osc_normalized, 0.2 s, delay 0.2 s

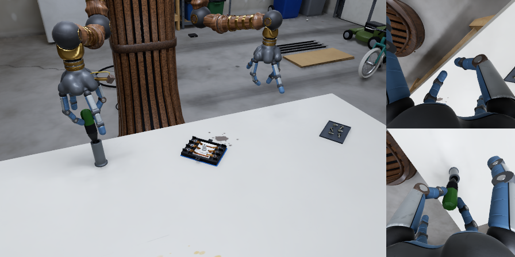R 641 -379 187, 5 2 -100, 33 -95 0, 28, tips 0 -25 178, 116 0 177, 6 23 178, -115 0 177. L 490 433 129, 0 0 -100, 0 100 0, 33, tips 0 26 179, 146 0 157, 0 -26 179, -144 0 159. Base. Camera 1609 -368 745, -77 31 -56, 36 93 1

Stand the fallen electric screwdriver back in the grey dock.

[0.057, 0.023, 0.003, -0.011, 0.024, 0.001, 0.87, 0.000, 0.000, 0.000, 0.000, 0.000, 0.000, 0.000, 0.000, 0.000, 0.000, 0.000, 0.000, 0.000, 0.000, 0.000, 0.000, 0.000, 0.000, 0.66, 0.000, 0.000, 0.000, 0.000, 0.000, 0.000, 0.000, 0.000, 0.000, 0.000, 0.000, 0.000, -0.001, 0.000, -0.002]
